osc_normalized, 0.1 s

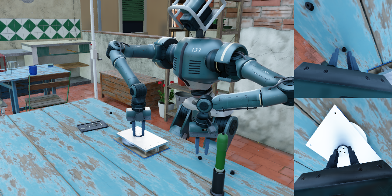R 409 -20 46, 0 0 -100, -84 54 0, 30. L 306 270 38, 0 0 -100, 70 -71 0, 26. Base. Camera 1112 856 567, -62 -72 -30, -76 65 1

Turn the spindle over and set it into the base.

[-0.002, 0.002, -0.002, 0.000, 0.000, 0.000, 0.57, 0.000, 0.000, 0.000, 0.000, 0.000, 0.000, 0.53, 0.000, 0.000, 0.000]
